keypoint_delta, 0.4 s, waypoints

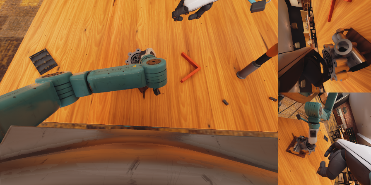R 151 309 404, -10 93 36, -98 -3 -19, 10, tips 17 30 107, 18 64 108, 7 44 74. L -12 468 355, -63 68 37, -53 -3 -84, 0, tips 18 -35 106, 19 -55 108, 6 -45 62. Base. Head 3 66. Camera 593, 0 92 40, 100 0 0

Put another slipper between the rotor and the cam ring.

R500500500496500499505500501i500500500m500500500 L498502497505500509500499501t500496499i501504498m500500500
